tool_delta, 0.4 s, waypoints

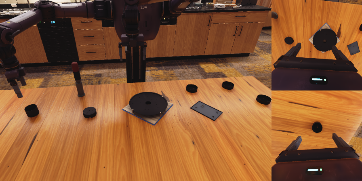R -591 490 761, 0 100 0, -34 0 94, 110. L -20 376 878, 0 100 0, 100 0 9, 110. Base. Camera 1420, -1 55 83, 100 1 0

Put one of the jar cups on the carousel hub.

R501500539500500500479 L506534516500500483500 B500500500
